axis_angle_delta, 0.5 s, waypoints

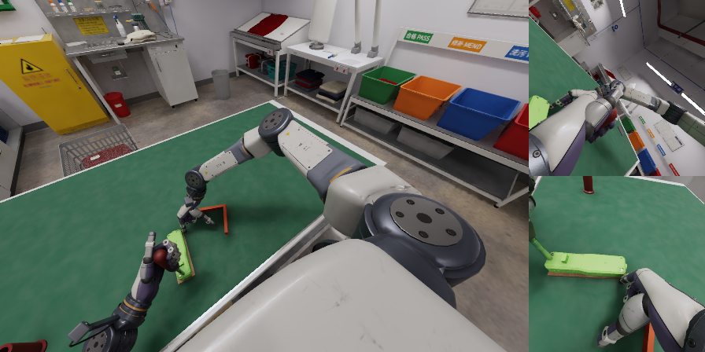R 516 -42 28, -43 -5 -90, 49 83 -27, 71, tips 15 -12 123, 15 105 124, 6 43 74, -10 40 66, -21 39 59. L 374 13 204, -19 -97 17, -98 18 -5, 0, tips 67 -95 78, 21 -42 84, 5 -36 77, -11 -32 71, -29 -47 78. Base. Head -39 48. Camera 110 -50 676, 52 -42 -75, -63 -78 0

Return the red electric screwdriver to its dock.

right position: 0.0 0.0 0.0; thumb: 0.0 0.0 0.0; index: 0.0 0.0 0.0; middle: 0.0 0.0 0.0; ring: 0.0 0.0 0.0; little: 0.0 0.0 0.0
left position: 0.0 0.1 -0.5; rotation: -0.57 0.81 -0.09 0.6; thumb: -0.3 0.0 0.1; index: 0.0 -0.1 -0.6; middle: 0.0 -0.1 -0.6; ring: 0.0 -0.1 -0.3; little: 0.0 0.1 -0.2
base: 0.0 0.0 0.0
